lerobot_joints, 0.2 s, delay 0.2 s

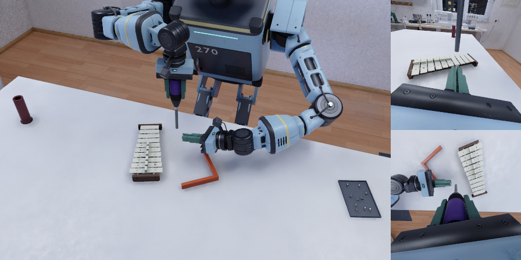R joints 133 17 -84 91 -77 100 -120, 492 -35 268, 0 -1 -100, 26 -96 1, 38. L joints 84 39 -77 96 141 -33 85, 490 -3 85, 0 -98 -20, -99 3 -15, 2. Torso joints 368. Base. Camera 1372 341 965, -70 -25 -67, -33 94 0
{"right_j1.pos": 133.3, "right_j2.pos": 16.7, "right_j3.pos": -83.9, "right_j4.pos": 90.6, "right_j5.pos": -77.0, "right_j6.pos": 99.8, "right_j7.pos": -119.6, "right_grip.pos": 34, "left_j1.pos": 83.7, "left_j2.pos": 38.8, "left_j3.pos": -77.2, "left_j4.pos": 96.5, "left_j5.pos": 141.0, "left_j6.pos": -33.3, "left_j7.pos": 85.3, "left_grip.pos": 2, "t1.pos": 368.5, "forward.pos": 0.0, "left.pos": 0.0, "turn_left.pos": 0.0}

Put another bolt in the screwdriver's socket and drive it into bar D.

{"right_j1.pos": 133.5, "right_j2.pos": 16.6, "right_j3.pos": -83.8, "right_j4.pos": 90.5, "right_j5.pos": -76.8, "right_j6.pos": 100.1, "right_j7.pos": -119.6, "right_grip.pos": 1, "left_j1.pos": 82.0, "left_j2.pos": 35.4, "left_j3.pos": -75.7, "left_j4.pos": 94.6, "left_j5.pos": 142.4, "left_j6.pos": -32.4, "left_j7.pos": 92.2, "left_grip.pos": 0, "t1.pos": 367.4, "forward.pos": 0.0, "left.pos": 0.0, "turn_left.pos": 0.0}
